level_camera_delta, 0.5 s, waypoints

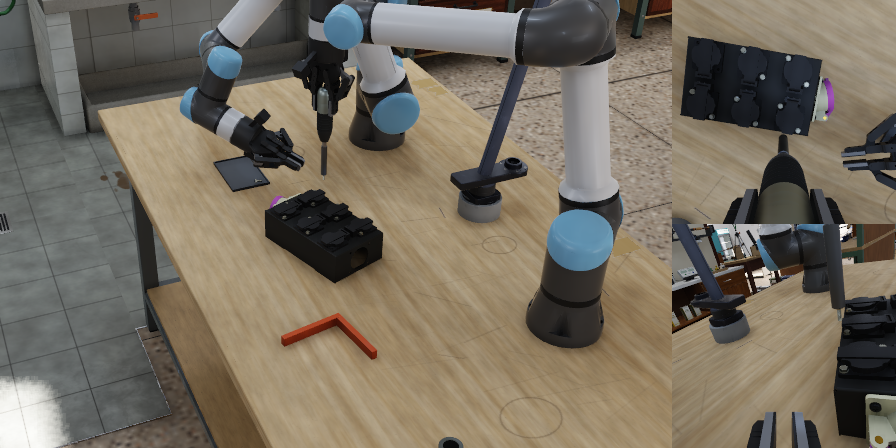R -81 1082 1894, 86 32 -39, -47 21 -86, 10. L -7 876 1785, -2 100 -1, -79 -1 61, 34. Camera 1946, 1 55 83, 100 -2 0

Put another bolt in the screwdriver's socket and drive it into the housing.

R487504513541511506500 L517506390499501500491
